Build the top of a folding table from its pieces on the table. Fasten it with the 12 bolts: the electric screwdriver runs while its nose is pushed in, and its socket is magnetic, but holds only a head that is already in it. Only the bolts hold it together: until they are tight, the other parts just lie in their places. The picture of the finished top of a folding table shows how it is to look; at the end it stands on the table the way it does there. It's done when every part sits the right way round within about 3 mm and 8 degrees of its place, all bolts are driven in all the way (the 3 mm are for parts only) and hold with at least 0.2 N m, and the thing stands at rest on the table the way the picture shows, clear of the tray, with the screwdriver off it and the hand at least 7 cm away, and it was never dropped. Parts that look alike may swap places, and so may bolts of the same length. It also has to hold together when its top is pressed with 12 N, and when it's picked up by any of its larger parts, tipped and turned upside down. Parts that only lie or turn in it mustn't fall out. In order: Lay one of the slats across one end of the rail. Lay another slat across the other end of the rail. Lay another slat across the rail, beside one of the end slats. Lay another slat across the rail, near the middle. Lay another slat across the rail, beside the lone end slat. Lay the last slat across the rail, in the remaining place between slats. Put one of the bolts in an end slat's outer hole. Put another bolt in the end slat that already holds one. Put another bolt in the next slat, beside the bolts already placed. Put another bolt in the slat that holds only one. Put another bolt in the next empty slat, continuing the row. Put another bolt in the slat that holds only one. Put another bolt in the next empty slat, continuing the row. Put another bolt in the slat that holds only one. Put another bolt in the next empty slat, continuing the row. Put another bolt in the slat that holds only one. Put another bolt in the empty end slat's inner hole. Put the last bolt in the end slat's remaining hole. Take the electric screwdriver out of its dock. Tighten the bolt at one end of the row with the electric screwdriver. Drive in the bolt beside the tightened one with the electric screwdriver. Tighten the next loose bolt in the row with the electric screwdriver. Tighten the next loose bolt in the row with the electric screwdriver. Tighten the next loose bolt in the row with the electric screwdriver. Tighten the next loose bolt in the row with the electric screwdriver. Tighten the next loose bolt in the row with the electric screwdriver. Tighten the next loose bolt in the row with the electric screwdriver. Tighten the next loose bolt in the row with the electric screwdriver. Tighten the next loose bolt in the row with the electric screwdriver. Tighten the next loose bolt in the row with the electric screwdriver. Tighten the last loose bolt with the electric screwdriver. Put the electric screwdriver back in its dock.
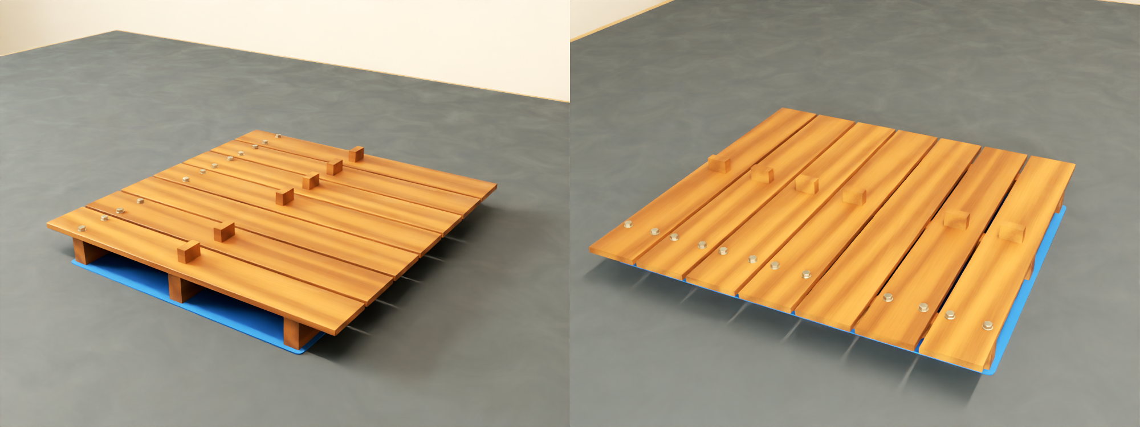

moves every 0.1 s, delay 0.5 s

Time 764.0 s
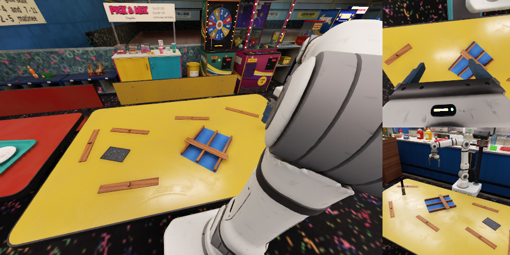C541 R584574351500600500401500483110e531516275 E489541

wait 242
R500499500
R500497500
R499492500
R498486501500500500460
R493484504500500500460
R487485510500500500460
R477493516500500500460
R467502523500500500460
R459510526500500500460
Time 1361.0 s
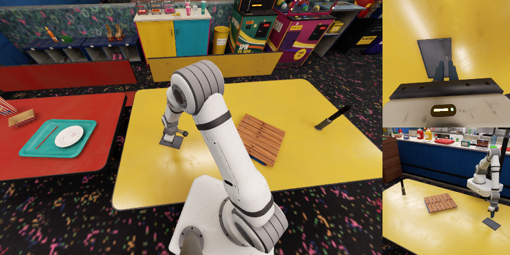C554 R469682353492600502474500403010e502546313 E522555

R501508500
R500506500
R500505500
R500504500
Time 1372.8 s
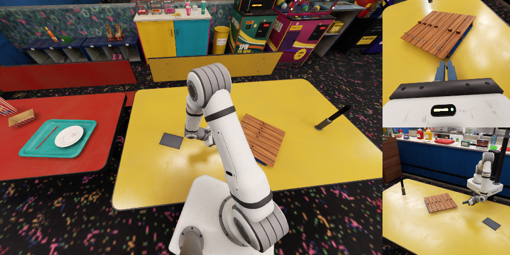C555 R552674351588548508502512401006e512558329 E522555

R504509499500500498500
R501506500
hold
R500501500
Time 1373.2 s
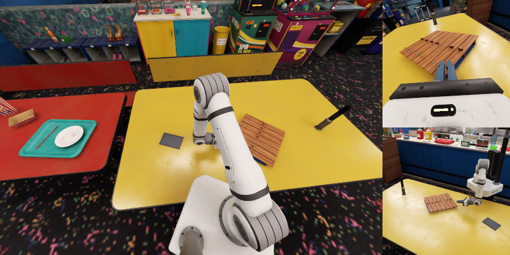C555 R566678351596528508506510401006e516570338 E522555

hold
hold
hold
hold
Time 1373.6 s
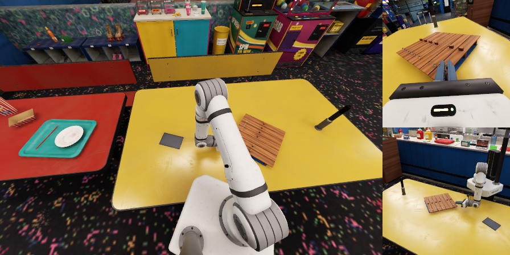C555 R568681351596526509506510401006e516574339 E522555

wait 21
R500501501499500500500
R500502504497500500500
R501503505497500500500
R501503503
R500503501
R499503500
hold
R500501501
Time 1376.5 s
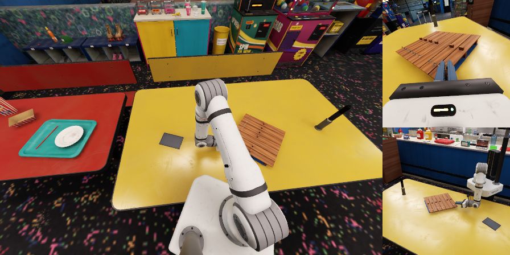C555 R568682352596526508506507400006e516575340 E522555

hold
R499501501
hold
R499500500
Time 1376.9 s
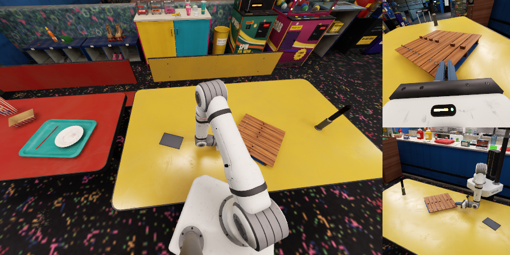C555 R568683352596526508506507400006e516576340 E522555

R499500499
hold
R500501499
hold
R501500500
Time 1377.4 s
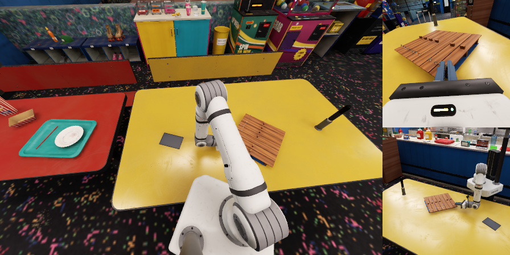C554 R568683352596526507506507400006e516576341 E522555

hold
R501500501
hold
hold
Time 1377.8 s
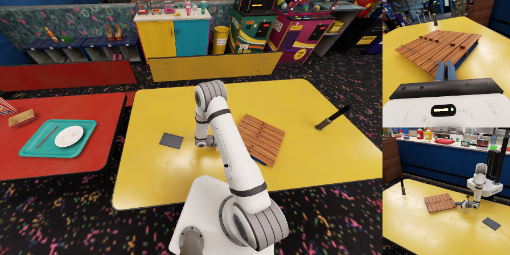C555 R568684352596526508506507400006e516576340 E522555

R500501500
R499501500
R499502500
hold
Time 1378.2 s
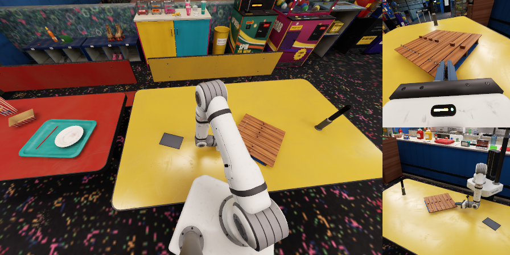C554 R568684352596526508506507400006e516576341 E522555

R500501500
R500501500
hold
R500501500
